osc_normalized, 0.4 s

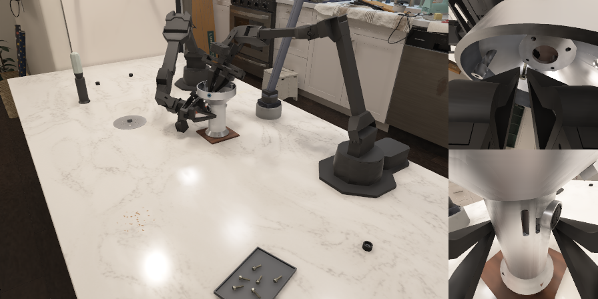R 262 35 84, -63 76 -13, 77 64 -1, 60. L 274 26 160, 59 9 -80, -45 86 -24, 8. Camera 831 974 565, -47 -73 -49, -84 54 0

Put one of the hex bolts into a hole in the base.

[0.000, 0.000, 0.000, 0.000, 0.000, 0.000, -0.71, 0.007, 0.004, -0.035, 0.018, -0.009, -0.011, 0.89]
